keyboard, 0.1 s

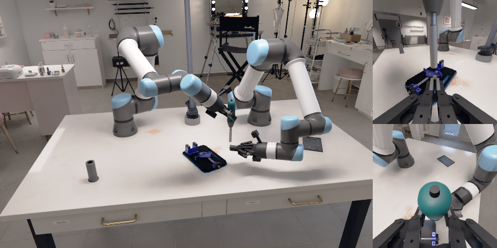R 180 522 1153, 63 67 39, 53 0 -85, 35. L 212 691 1150, -91 13 40, 40 0 92, 3. Camera 785, -1 44 90, 100 3 0

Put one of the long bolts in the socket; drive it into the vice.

R> x10 L> x3
